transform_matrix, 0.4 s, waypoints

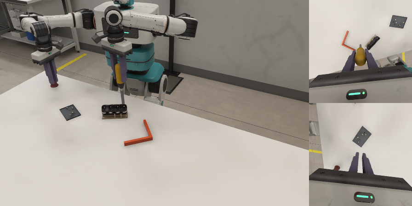R 452 -242 189, -1 -5 -100, 99 -15 0, 14. L 472 137 277, 0 0 -100, -36 -93 0, 36. Base. Camera 1291 561 799, -77 -25 -59, -30 95 -2
right matrix: 0.146 0.989 -0.008 0.452 0.988 -0.146 -0.049 -0.242 -0.050 0.000 -0.999 0.189; gripper: 0.014
left matrix: 0.933 -0.359 0.001 0.472 -0.359 -0.933 0.001 0.137 0.000 -0.001 -1.000 0.277; gripper: 0.036
base: 0.000 0.000 0.000

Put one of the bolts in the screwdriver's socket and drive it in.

right matrix: 0.608 0.793 -0.040 0.451 0.791 -0.609 -0.059 -0.223 -0.071 0.005 -0.997 0.161
left matrix: 0.948 -0.318 0.002 0.470 -0.318 -0.948 -0.001 0.148 0.002 0.000 -1.000 0.279; gripper: 0.000
